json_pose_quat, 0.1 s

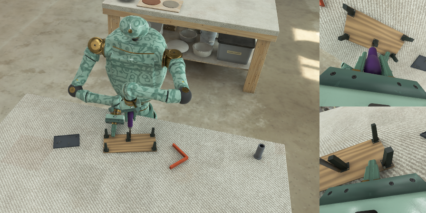R 471 -24 22, 84 14 -52, 17 -99 0, 0. L 461 78 170, 1 1 -100, 47 -88 0, 35. Base. Camera 1794 445 1441, -76 -12 -65, -21 98 7
{"right": {"position": [0.471, -0.024, 0.022], "rotation": [0.042, -0.868, -0.073, -0.489], "gripper": 0.000}, "left": {"position": [0.461, 0.078, 0.170], "rotation": [0.003, -0.970, -0.243, -0.005], "gripper": 0.035}, "base": [0.000, 0.000, 0.000]}

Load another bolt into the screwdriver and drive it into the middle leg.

{"right": {"position": [0.471, -0.024, 0.017], "rotation": [0.040, -0.872, -0.073, -0.482]}, "left": {"position": [0.459, 0.079, 0.171], "rotation": [0.000, -0.970, -0.242, -0.005], "gripper": 0.025}}
